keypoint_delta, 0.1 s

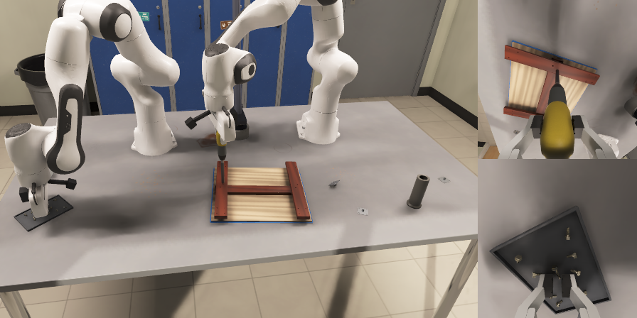R -606 796 912, 0 100 0, 39 -1 -92, 10. L -44 591 1029, 4 100 2, -33 0 94, 34. Camera 1576, 1 55 84, 100 -2 0

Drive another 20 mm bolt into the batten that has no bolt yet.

R500501500499500505502500496 L501505501511500466489500530
